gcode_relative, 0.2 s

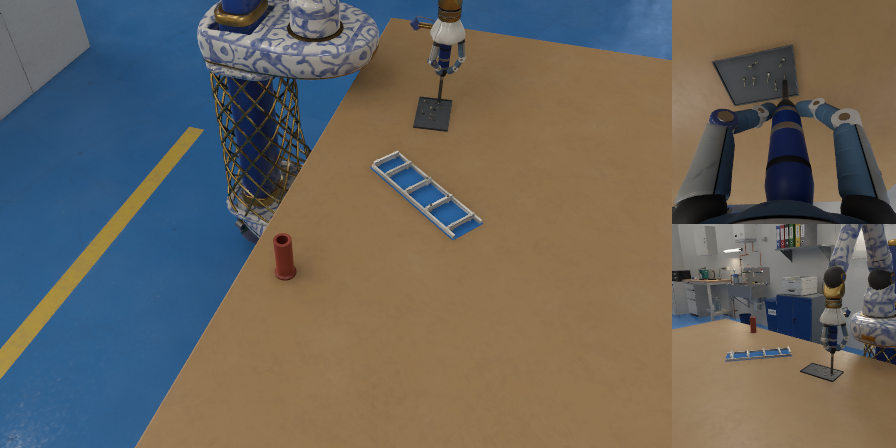R 438 -3 123, 3 1 -100, 55 84 2, 20, tips 0 -18 145, 19 12 145, -12 7 146. Base. Camera 669 -1548 1056, -24 67 -71, 94 33 -1

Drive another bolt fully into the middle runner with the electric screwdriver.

G91 G1 X0.1 Y-0.3 Z-0.7 A0.0 B0.0 C0.0 S17.9
